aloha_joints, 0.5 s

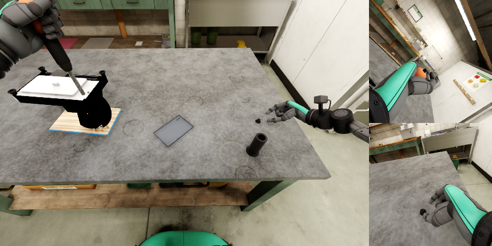R joints 36 65 -47 74 127 -28 -7, 578 -371 44, 17 70 -69, 97 -24 0, 17, tips 15 24 124, 15 69 125, 6 43 74, -10 40 66, -22 39 59. L joints 13 40 15 128 66 -34 79, 523 232 441, 45 -88 11, -88 -46 -11, 0, tips 36 -64 103, 20 -37 69, 5 -35 69, -9 -33 63, -22 -32 59. Torso joints 244. Base. Camera 136 -1 531, 64 -1 -77, -1 -100 0
[0.224, 0.696, 0.260, 2.227, 1.148, -0.590, 1.380, 0.00, 0.036, -0.064, 0.103, 0.020, -0.037, 0.069, 0.005, -0.035, 0.069, -0.009, -0.033, 0.063, -0.022, -0.032, 0.059, 0.634, 1.135, -0.814, 1.285, 2.216, -0.493, -0.127, 0.17, 0.015, 0.024, 0.124, 0.015, 0.069, 0.125, 0.006, 0.043, 0.074, -0.010, 0.040, 0.066, -0.022, 0.039, 0.059, 0.244, 0.000, 0.000, 0.000]

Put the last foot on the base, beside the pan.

[0.226, 0.701, 0.262, 2.229, 1.148, -0.595, 1.382, 0.00, 0.034, -0.065, 0.102, 0.021, -0.046, 0.054, 0.006, -0.044, 0.061, -0.010, -0.045, 0.055, -0.022, -0.039, 0.051, 0.647, 1.075, -0.867, 1.265, 2.219, -0.430, -0.155, 0.17, 0.015, 0.025, 0.124, 0.015, 0.069, 0.125, 0.006, 0.043, 0.074, -0.010, 0.040, 0.066, -0.021, 0.039, 0.059, 0.244, 0.000, 0.000, 0.000]
